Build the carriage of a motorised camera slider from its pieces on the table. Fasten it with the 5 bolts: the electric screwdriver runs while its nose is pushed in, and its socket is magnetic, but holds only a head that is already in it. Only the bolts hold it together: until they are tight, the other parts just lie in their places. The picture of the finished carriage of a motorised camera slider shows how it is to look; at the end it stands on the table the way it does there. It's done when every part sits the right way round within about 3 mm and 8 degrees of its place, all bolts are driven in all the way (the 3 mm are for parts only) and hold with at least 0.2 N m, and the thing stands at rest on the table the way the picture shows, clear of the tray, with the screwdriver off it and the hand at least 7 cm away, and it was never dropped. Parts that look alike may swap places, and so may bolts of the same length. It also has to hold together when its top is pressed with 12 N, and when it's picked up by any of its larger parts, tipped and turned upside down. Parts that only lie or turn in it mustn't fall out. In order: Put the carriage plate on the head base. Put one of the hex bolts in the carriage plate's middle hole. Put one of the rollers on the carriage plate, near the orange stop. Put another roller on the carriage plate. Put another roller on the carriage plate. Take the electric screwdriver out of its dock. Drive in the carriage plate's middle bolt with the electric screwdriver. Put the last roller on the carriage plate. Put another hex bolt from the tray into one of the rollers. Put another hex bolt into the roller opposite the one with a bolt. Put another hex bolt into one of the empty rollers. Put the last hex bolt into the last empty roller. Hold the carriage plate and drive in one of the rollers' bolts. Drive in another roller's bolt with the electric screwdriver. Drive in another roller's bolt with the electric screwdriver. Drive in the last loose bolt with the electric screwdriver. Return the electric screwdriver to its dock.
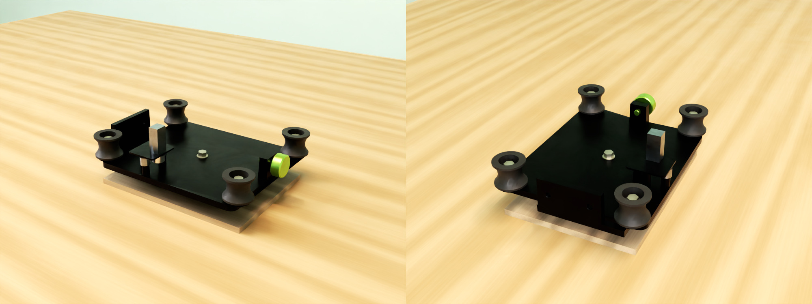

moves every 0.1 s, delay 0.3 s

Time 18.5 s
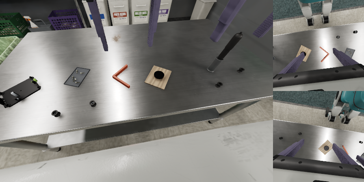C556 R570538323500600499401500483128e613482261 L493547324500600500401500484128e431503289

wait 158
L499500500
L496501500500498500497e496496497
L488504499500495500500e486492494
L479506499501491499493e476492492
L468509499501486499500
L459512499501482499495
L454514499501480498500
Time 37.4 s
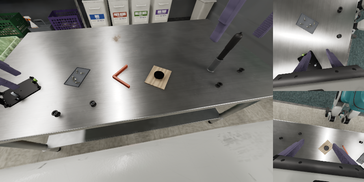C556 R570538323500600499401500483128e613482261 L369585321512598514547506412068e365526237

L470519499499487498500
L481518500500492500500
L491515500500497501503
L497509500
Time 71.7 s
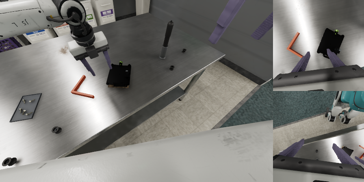C555 R571540325500600499402500482128e615483265 L453592342500599516585492552077e398523280

L450501482497476497500
L450501481497476498508
L451502480496475498500e479500469
L451501481497475498509
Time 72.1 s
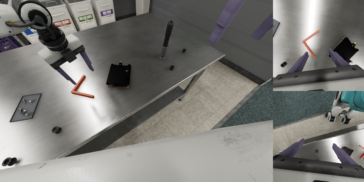C555 R571540325500600499402500482128e615483265 L432593333500599512560491580093e384525268

L450501481497475499500
L451501481497476499508
L451502482497476499500
L450502482497475500507
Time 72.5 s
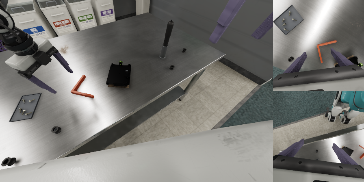C555 R571540325500600499402500482128e615483265 L410593324500600507526493596110e375525253

L451503482497476500500
L454504484497478500503
L463508487497481500500
L474514490498486501500
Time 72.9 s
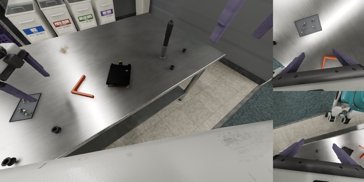C555 R571539325500600499402500482128e615483265 L389593315500600503488497599125e369527241

L485518494499492501500e499501495
L494517498
L499511500
L500506500
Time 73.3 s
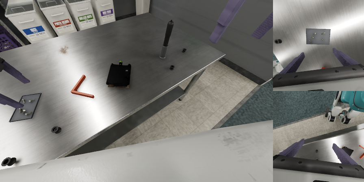C555 R571539325500600499402500482128e615483265 L373597309500600500461501592128e368530235

L500503500
hold
hold
hold
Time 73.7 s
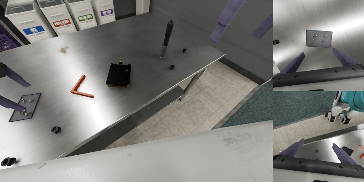C555 R571539325500600499402500482128e615483265 L371602308500600499458501591128e367529234

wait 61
L500500500500501500500
L498501500500504500491
L495503499500511500500
L492504498500518500475
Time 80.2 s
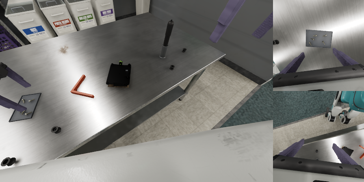C555 R571539325500600499402500482128e615483265 L371602308500600499459501591128e367530235

L490505497500525500500
L487507496500531500466
L486508496500533500500
L486507497500534500484
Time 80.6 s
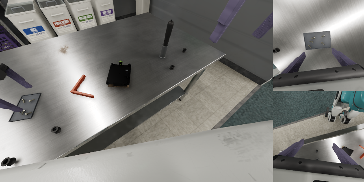C555 R571539325500600499402500482128e615483265 L369604308500600499478501598108e367530234

L486506497501534500500
L487507496500534500483
L486508496500534500500
L487507497500534500484e499499498
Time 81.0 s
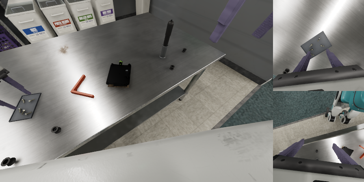C555 R571539325500600499402500482128e615483265 L363607307500600499528501596069e367531233

L487507496500533500500
L488507496500530500491
L490506497500524500500
L493503499501517500500
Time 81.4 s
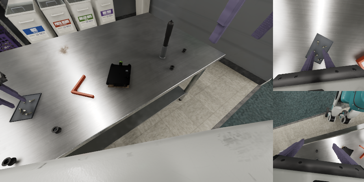C555 R571539325500600499402500482128e615483265 L357610305500600499572501570036e367533231

L496501499501510500500
hold
hold
L500500500
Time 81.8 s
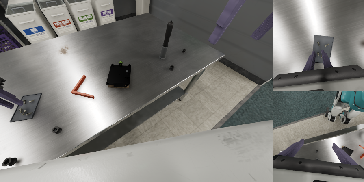C555 R571540325500600499402500482128e615483265 L353613304500600500590500543027e367534231

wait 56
L500500500500501500503
L500501500500502500500
L500502500500504500493
L500503501500507500500
L501505502500509500488
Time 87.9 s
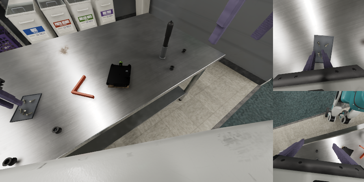C555 R571540325500600499402500482128e615483265 L353613304500600500591500542027e367534230

L501510501500508500500
L500514501500506500500
L499514500
L499511500
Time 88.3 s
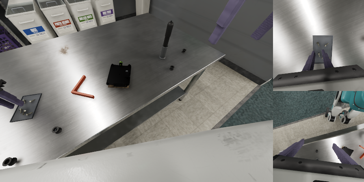C555 R571540325500600499402500482128e615483265 L353615305500600500594500533030e367534231

L500507500
L500504500
L500502500
hold
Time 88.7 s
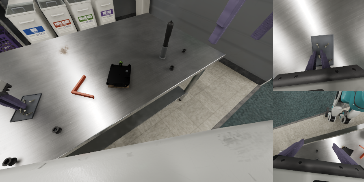C555 R571540325500600499402500482128e615483265 L353621305500600500596500528018e367536232

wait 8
L500499500
L500497500
L500497500
hold
hold
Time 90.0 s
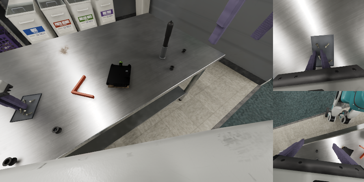C555 R571540325500600499402500482128e615483265 L353621305500600500596500528018e367536232

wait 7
L500500500500500500482
hold
hold
hold
hold
hold
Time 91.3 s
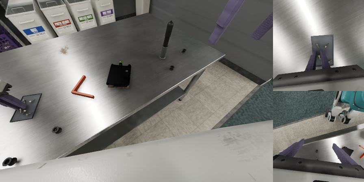C555 R571540325500600499402500482128e615483265 L353620305500600500596500528018e367536232

hold
hold
hold
hold
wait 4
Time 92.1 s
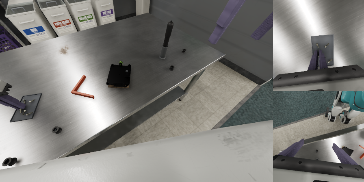C555 R571540325500600499402500482128e615483265 L353620305500600500596500528008e367536232

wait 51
L500498500
L501496500
L503490501500501500500
L507485504501503498500
L518484508503507495500
L529486512504511492500
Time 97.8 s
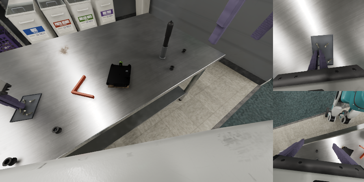C555 R571540325500600499402500482128e615483265 L353619305500600500596500528008e367536232

L540490518505515488500
L548495522507518486500e502499511
L552497523508519485500
L553496522509519485500
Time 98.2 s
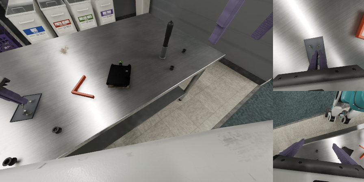C555 R571540325500600499402500482128e615483265 L363612309509600505598491515008e367535231

L553497521511519485500
L553497521512519486500
L553495522513518486500
L553494522514517486500e505507514
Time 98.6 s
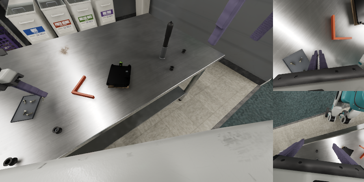C556 R570540323500600499401500483128e614482262 L385610320532594510594470483008e366535237

L551495522515517487500
L551495522517516487500
L551495522518515487500
L550494522518514487500
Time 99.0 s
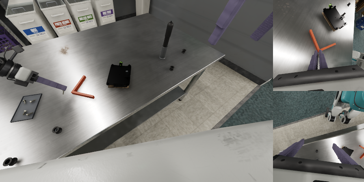C556 R570539323500600499401500483128e614482262 L409608329554582516577459451008e368538243

L550494522519513488500
L550494522520512488500
L551494521520511488500e515522518
L550495521521510489500
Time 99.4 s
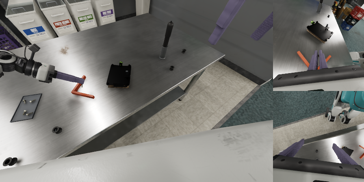C556 R570539323500600499401500483128e614482262 L431605339573565521555463425008e372545250

L550494522522509489500
L549494522522507489500
L547496520521506489500
L540497517519505490500
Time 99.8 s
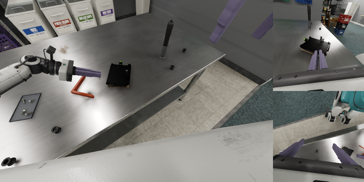C555 R571539325500600499402500482128e615483265 L453602349586544526537481409008e380555258

L529500512514504493500
L518502508509502496500
L508502504505501499500
L503502501
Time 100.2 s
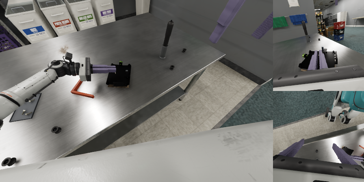C555 R571539325500600499402500482128e615483265 L472600357594522527527504404008e393568266

L500501500500500500500
hold
hold
hold
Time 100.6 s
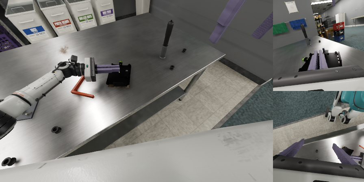C555 R571539325500600499402500482128e615483265 L476601359594519527526510404008e398571269

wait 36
L500501500
L500503500
L500505500
L500505500
L500505500
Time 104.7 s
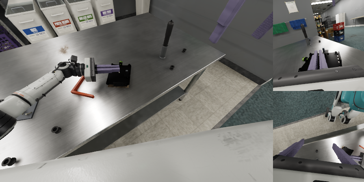C555 R571539325500600499402500482128e615483265 L475601359594519527526510404008e398571269

L500505501
L500504501
L500503500
L500503499
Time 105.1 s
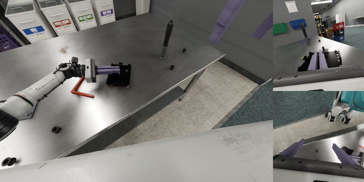C555 R571539325500600499402500482128e615483265 L475603359594519527526510404008e399572269

hold
hold
hold
hold
